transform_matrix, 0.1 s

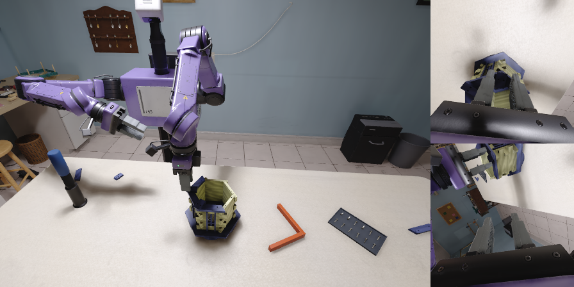R 410 19 260, 0 87 -50, -20 -49 -85, 33. L 540 198 165, 0 0 -100, -100 -1 0, 30. Base. Camera 993 315 620, -83 -6 -56, -7 100 1
right matrix: 0.979 -0.202 -0.003 0.410 -0.098 -0.486 0.868 0.019 -0.177 -0.850 -0.496 0.260; gripper: 0.033
left matrix: 0.010 -1.000 0.003 0.540 -1.000 -0.010 0.003 0.198 -0.003 -0.003 -1.000 0.165; gripper: 0.030
base: 0.000 0.000 0.000

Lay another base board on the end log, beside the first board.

right matrix: 0.996 -0.084 -0.004 0.403 -0.052 -0.651 0.757 -0.041 -0.066 -0.754 -0.653 0.258
left matrix: 0.010 -1.000 0.000 0.540 -1.000 -0.010 0.003 0.196 -0.003 0.000 -1.000 0.176
